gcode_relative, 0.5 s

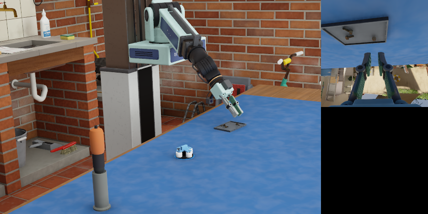R 572 -300 818, 67 -17 -72, 23 97 -1, 15. Base. Camera 1478 -2152 1379, -55 80 -25, 83 56 -4

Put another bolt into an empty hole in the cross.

G91 G1 X-0.1 Y1.8 Z-32.6 A0.3 B-0.4 C-0.5 S15.5
